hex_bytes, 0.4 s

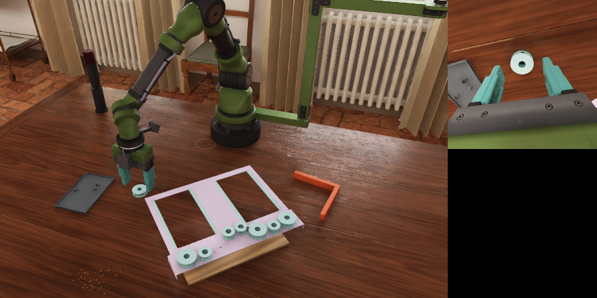R -244 677 795, -1 100 1, 93 1 -37, 65. Camera 1478, -1 58 81, 100 1 0

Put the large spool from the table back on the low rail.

8008028408008008004F3
